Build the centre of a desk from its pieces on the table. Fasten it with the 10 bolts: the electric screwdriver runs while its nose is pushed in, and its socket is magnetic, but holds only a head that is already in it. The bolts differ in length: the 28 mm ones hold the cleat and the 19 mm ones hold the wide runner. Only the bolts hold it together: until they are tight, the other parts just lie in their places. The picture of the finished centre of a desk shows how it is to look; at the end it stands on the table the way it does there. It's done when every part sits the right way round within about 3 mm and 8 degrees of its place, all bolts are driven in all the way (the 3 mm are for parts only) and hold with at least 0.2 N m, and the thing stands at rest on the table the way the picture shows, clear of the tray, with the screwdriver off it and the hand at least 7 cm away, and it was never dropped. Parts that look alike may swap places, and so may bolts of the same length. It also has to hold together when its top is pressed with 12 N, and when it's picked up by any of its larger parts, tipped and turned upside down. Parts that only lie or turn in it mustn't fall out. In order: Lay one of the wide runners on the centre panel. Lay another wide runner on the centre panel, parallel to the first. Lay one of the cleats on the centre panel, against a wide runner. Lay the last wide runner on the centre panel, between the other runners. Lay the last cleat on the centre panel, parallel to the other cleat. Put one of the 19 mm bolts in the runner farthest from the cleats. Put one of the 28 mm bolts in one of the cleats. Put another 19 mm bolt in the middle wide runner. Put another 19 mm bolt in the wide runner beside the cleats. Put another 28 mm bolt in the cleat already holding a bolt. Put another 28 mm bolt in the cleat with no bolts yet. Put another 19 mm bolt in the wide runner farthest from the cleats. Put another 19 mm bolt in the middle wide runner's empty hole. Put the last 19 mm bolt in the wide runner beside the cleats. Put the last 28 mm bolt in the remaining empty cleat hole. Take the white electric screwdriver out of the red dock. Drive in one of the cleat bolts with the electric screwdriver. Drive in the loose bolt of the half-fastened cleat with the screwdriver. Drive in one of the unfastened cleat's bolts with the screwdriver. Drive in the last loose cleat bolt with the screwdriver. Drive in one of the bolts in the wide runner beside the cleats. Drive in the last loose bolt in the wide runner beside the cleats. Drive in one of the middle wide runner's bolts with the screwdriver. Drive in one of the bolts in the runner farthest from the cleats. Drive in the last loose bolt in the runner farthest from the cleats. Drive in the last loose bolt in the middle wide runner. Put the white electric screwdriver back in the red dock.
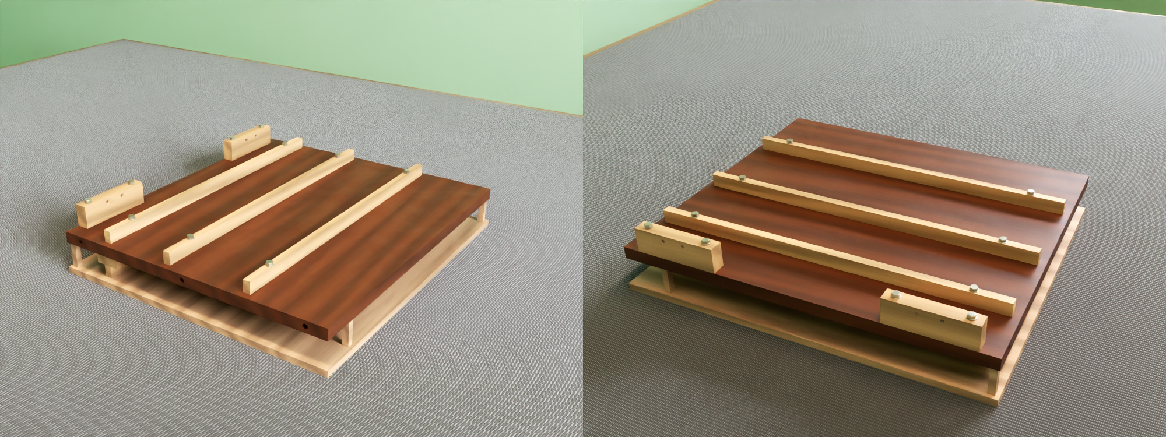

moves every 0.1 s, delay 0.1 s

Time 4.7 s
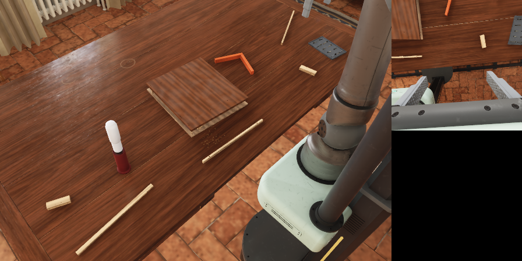C550 R604646501499600500575500566110e601575411

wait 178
R500500500500500500492
R496499496500502500500
R491497491500505500486
R484496484500509500500
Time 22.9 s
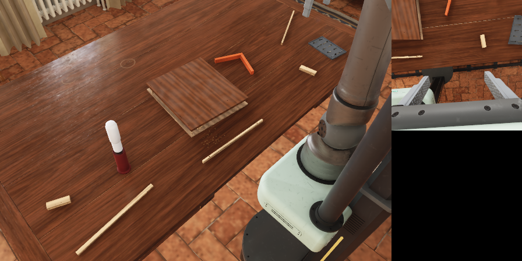C550 R603646501499600500576500565102e601575411

R478497479500513500490
R474504474500516500500
R473512472500517500493
R473520471500517500500
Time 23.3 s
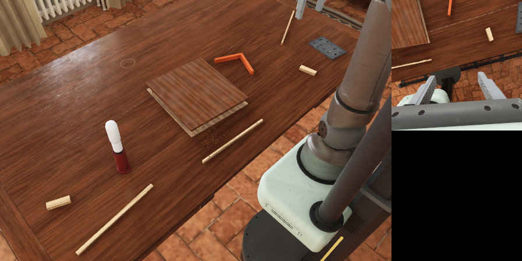C550 R594646492500600501587500549078e600574402

R472527471500517500495
R472532472499517500500
R472534472499517501494
R471535472500517501500
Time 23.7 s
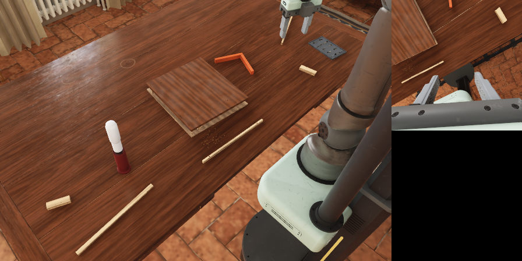C550 R581658479500600500597500524066e600574394

R470535471500517500494
R469534473500517500500
R470532474500517500494
R470533473500517501500
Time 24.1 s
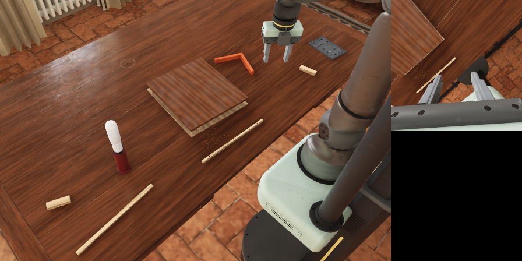C550 R566675465500600501600500495048e599574393

R470534472500517501494
R470534471500517500500
R470534470500517500494
R471533471500517501500
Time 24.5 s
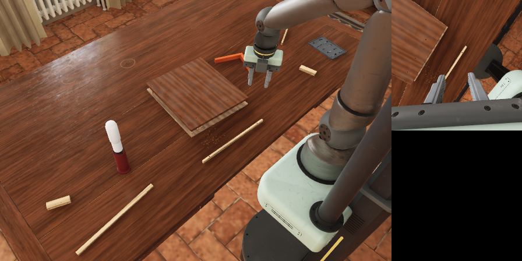C550 R554689454500600501596500472042e597574398

R472532473500517501494
R472532474500517501500
R471533473500517501497
R473535472500517500500
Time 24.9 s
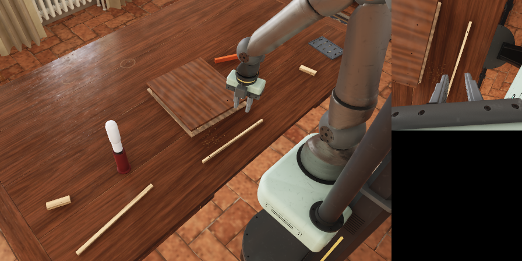C550 R541704442500600501585500448030e589576409

R474536473500517500500
R476535476500515501500
R480533480500513501500
R486529486500510501500
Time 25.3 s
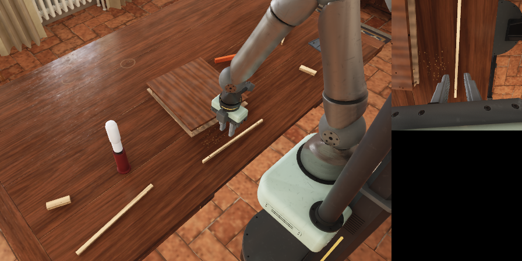C550 R528721429500600500568500427027e567584420

R491525491500506501500
R495519495
R498513499500501500500
R500506500
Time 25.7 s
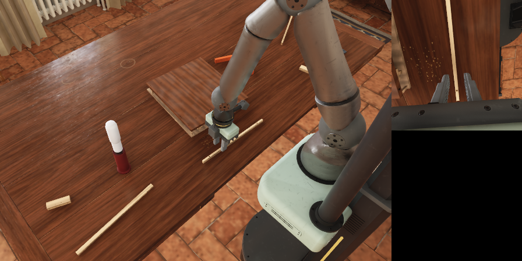C550 R524731426500600500562500422027e558588421

hold
R500500500
hold
hold
hold
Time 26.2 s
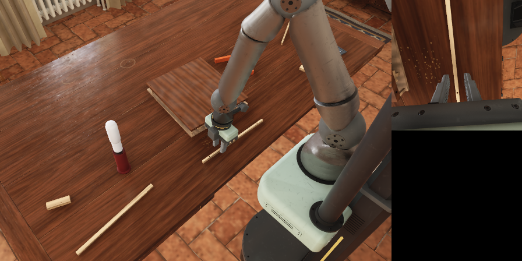C550 R524733426500600500562500422027e556589421

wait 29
R500501500
R499504500
R497507500
R497509500
R498510501
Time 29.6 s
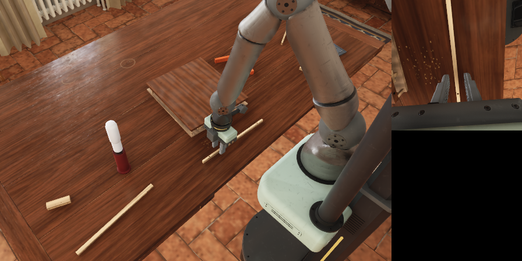C550 R523735426500600500562500422027e553591422

R498508501
R499505500
R500503501
hold
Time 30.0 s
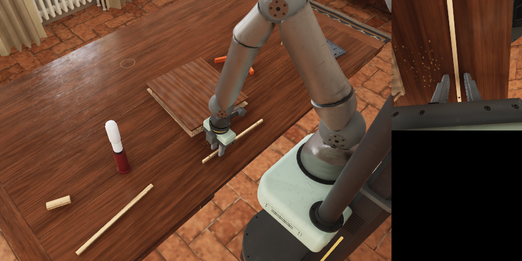C550 R523738426500600500562500422027e551593422

hold
R500500500500500500473
hold
hold
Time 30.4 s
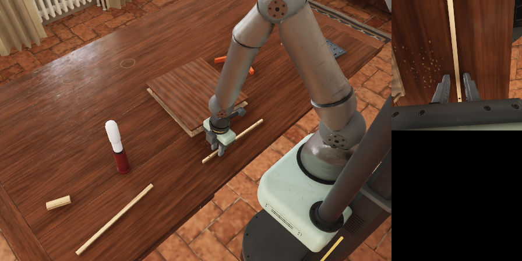C550 R523738426500600500562500422010e550593422

hold
hold
R500497500
R500492500
R500487500
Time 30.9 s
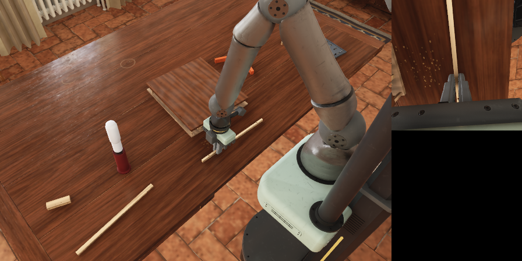C550 R523737426500600500562500421006e552592422

R500484500e517491502
R500487499
R500493500
R499497500
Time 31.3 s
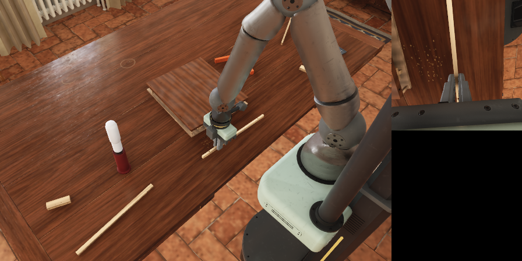C550 R523731426500600500562501422006e557589422

hold
R500500500
hold
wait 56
R500496502500498500500
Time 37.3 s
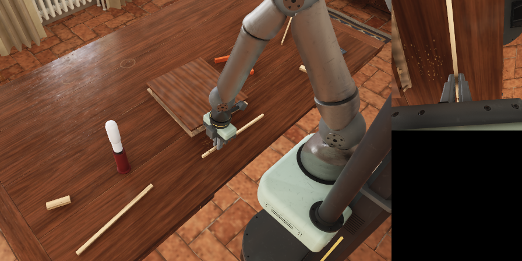C550 R523731426500600500562500422006e558589422

R501489506500495500500
R501483512500492500500
R500479519500488500500
R501479523500485500500
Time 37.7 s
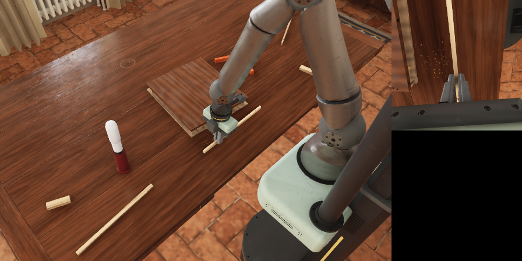C550 R523725430499600500569501428006e563586423

R502483523500483500500
R502489524500482500500
R502494525500482499500
R502497526500482499500
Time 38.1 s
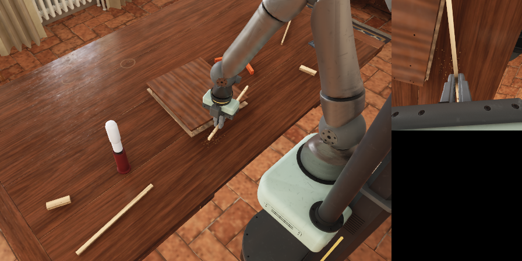C550 R524719441499600500586501449006e572584427

R501498526500481500500
R502498526500482500500
R503497525500482500500
R503498526501482500500
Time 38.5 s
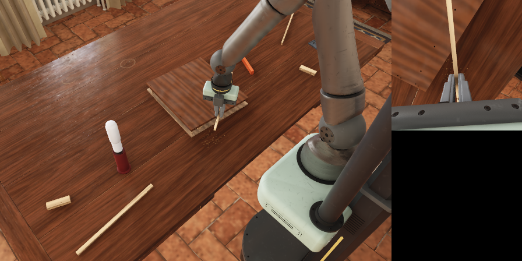C550 R525718452500600500597500475006e575586433

R502499527501482500500e510506518
R502499526500482500500
R502498526500482500500
R502498526500482500500
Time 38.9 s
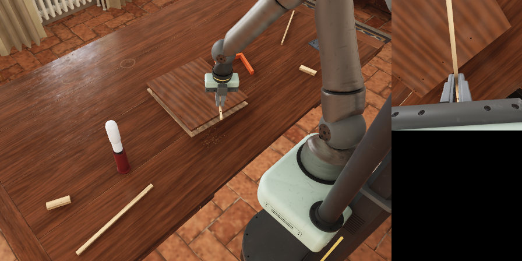C550 R526717464500600500600500504006e580588441

R503498526500482500500
R504498526500482500500
R503498526500482500500
R503499526501482500500
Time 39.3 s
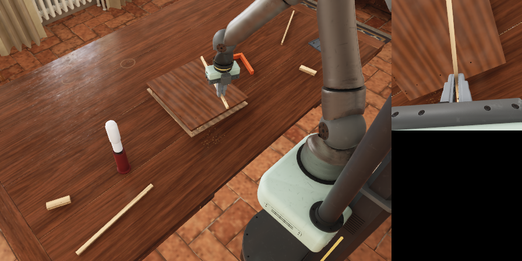C550 R528716476500600500595500532006e584591448

R503502524501483500500
R502507521500485500500
R501512517500489500500
R501516511500493500500
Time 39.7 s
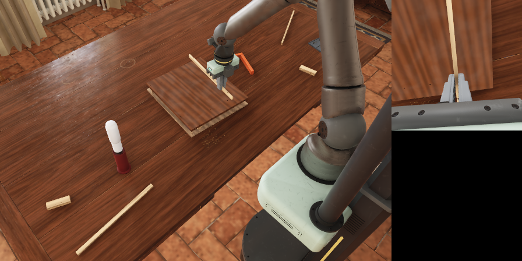C550 R529718486500600500584500554006e587596454

R500517505500496500500
R500516503
R501511501
R500507500
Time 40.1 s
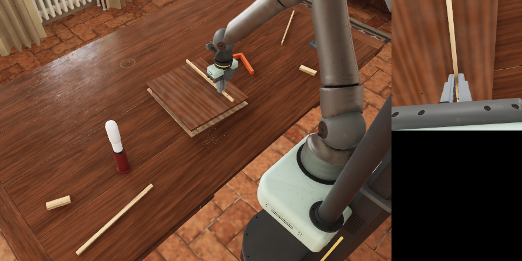C550 R529725489500600500581500558006e586601460

hold
R500502500
hold
R500500500
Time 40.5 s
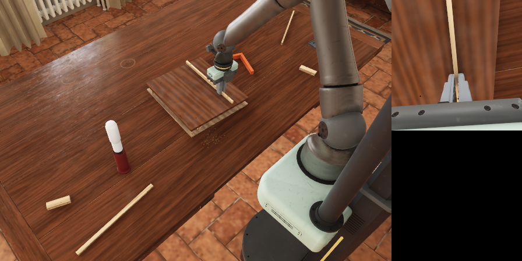C550 R529726488500600500581500558006e585602460

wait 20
R500501500
R500502500
R499502500e502502503
R499502500
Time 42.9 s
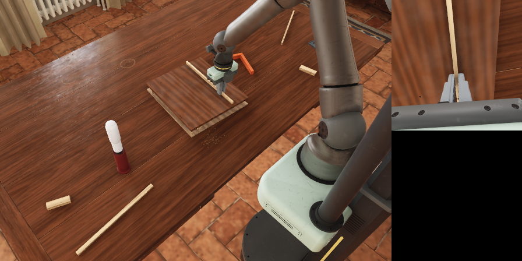C550 R529727488500600500581500558006e585602460

R500502500
R500502499
hold
hold
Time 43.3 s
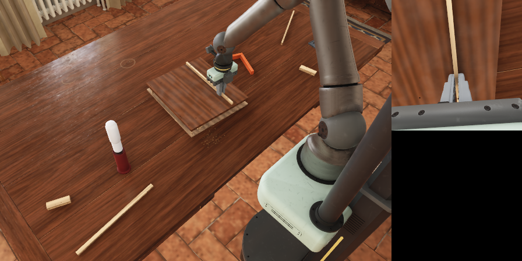C550 R529728488500600500581500558006e585603461

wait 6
R500500499
R500501499
R500501499
hold
hold
hold
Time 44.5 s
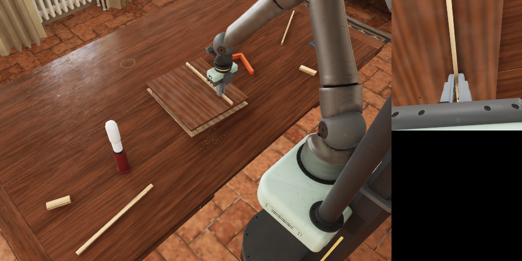C550 R529728488500600500581500558006e585603461

hold
hold
hold
hold
hold
R501500501
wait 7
R500500500500500500515
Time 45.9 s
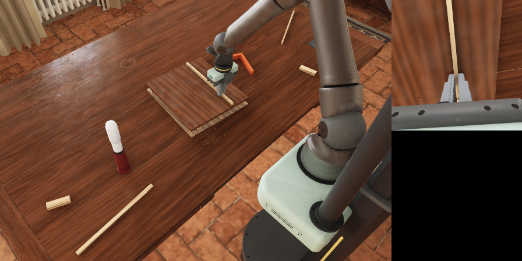C550 R529728488500600500581500558006e585603461

R500501500500500500514
hold
R500497501
R501493501
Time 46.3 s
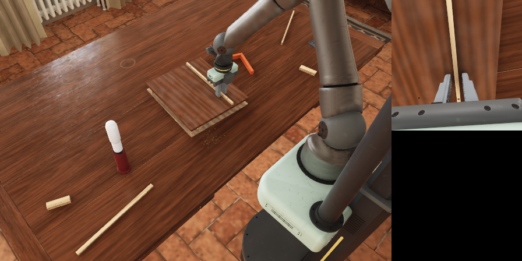C550 R529728488500600500581500558020e585603461

R501486501
R500479501
R500477500
R499481500
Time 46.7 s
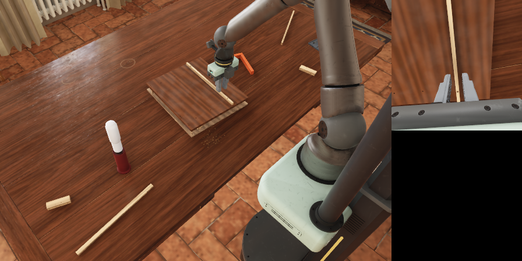C550 R530721489500600501581500558020e587600459

R498488501
R499495501
hold
hold
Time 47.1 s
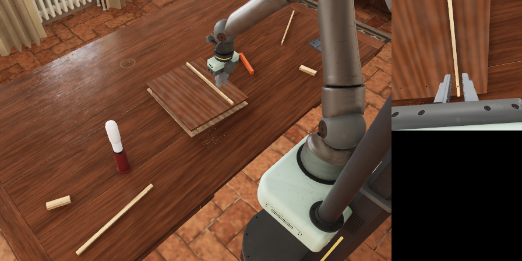C550 R529716489500600500581500558020e588597456

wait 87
R500500499
R497498492500502500500
R492495483500504500505
R487494473500506500500
R483495465500508500500e488491485
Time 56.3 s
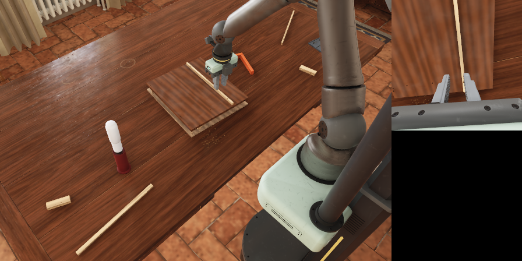C550 R527715483500600500584500555025e587596454

R477495460500511500500
R474495456500512500500
R474497455500512500500
R476499455500512500500
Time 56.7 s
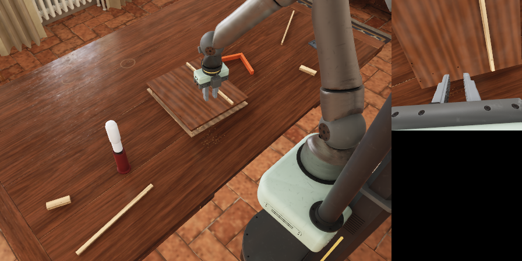C550 R515713463500600501593500537025e577591444

R474499456500512500500e480498485
R473499455500512500500
R474499455499512501500
R474498454499512501505
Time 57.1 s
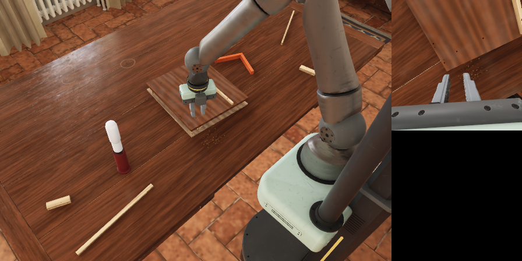C550 R504712445500600501598500522025e570590438

R473499456500512500500
R472500457500512500500
R472500458500511500500e477506485
R472499458500511500500
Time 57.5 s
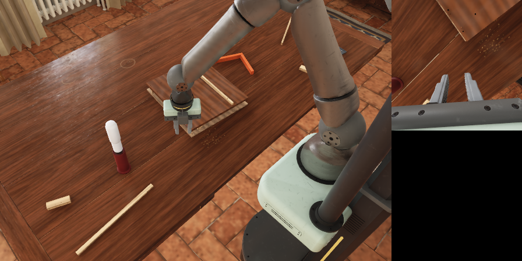C550 R490712423500600501600500501030e556592428

R472499457500512500500
R473500456500512500503
R471501457500512501500
R469501457500512501495e475513482
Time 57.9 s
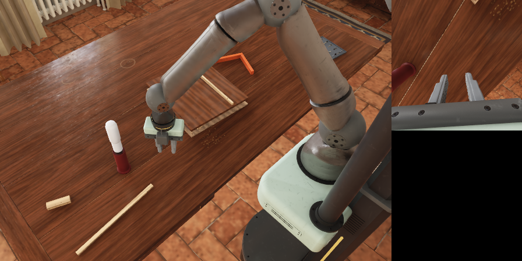C550 R479712406500600501599500485033e548594422

R469500457500512500500
R470501458500512500500
R470502457500512501500
R468503459500512501500
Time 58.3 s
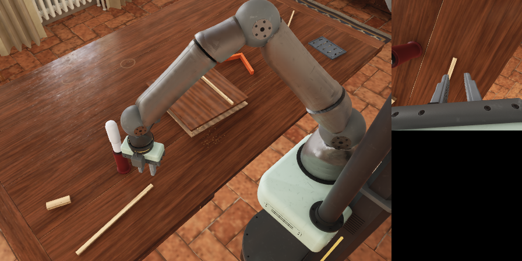C550 R465712387500600501594500466028e537601412

R467503463500512500500
R466503465499511500500
R466505466500511501500e477529479
R465508467500511501500
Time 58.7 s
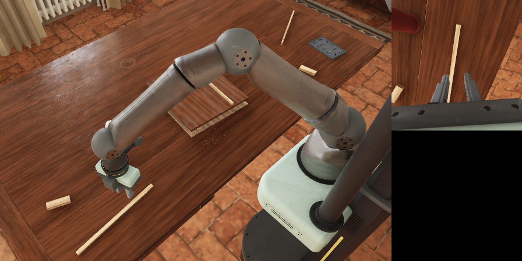C550 R450714371500600500586500450028e526611401

R465513468500511501500
R468519470500510501500
R475525475500508500500
R482527481500506500500
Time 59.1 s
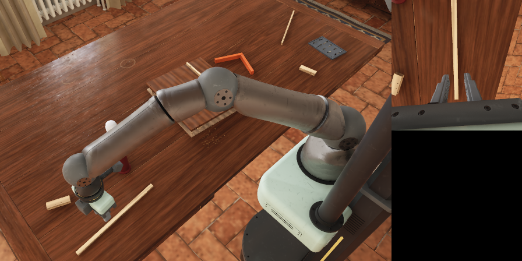C550 R434722356501600500576500435028e513633387

R489526487500504501500
R494524493
R497518498
R498511499
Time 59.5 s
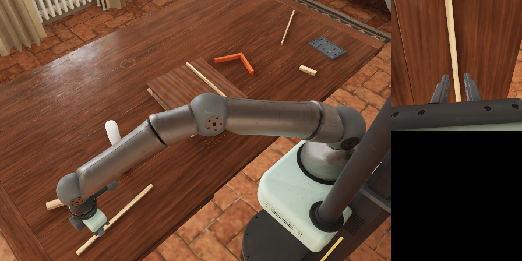C550 R431732353500600501574500432028e510641383

R499504500
hold
hold
hold
hold
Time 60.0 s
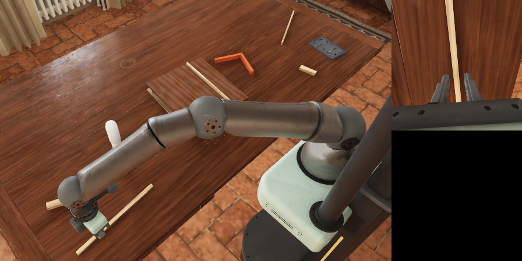C550 R430733353500600500574500433028e510643382

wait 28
R500502500
R499505500
R498508500
R498510500
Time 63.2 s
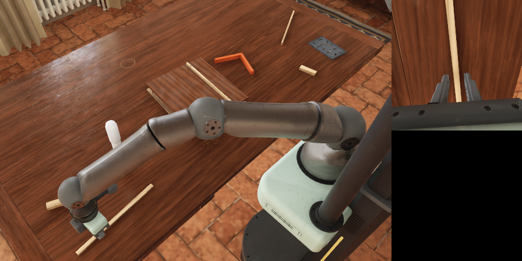C550 R430735353500600500574500433028e510644382

R499510500
R499507499
R500504499
R500502500
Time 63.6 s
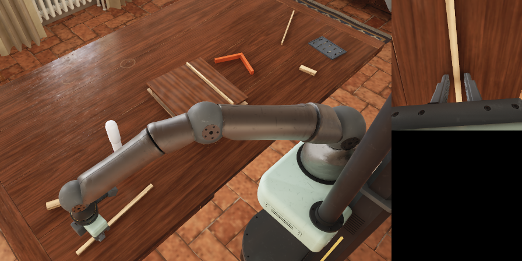C550 R430738352500600500574500433028e509647382

hold
R500500500500501500473
R500500500
hold
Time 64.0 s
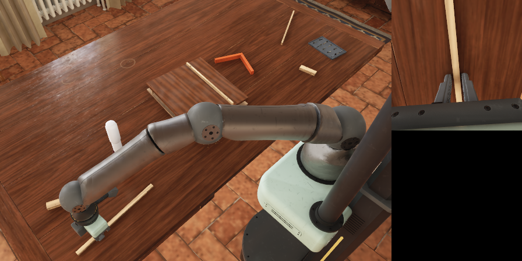C550 R430739352500600500573500432011e509647382

hold
R500499500
R500494500
R500489501
R500485500
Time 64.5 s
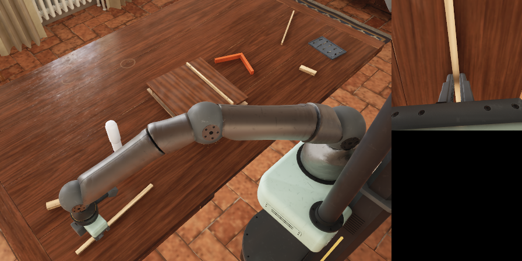C550 R430737352500600500573500432011e509646382

R500485499
R501488499
R501494500
hold
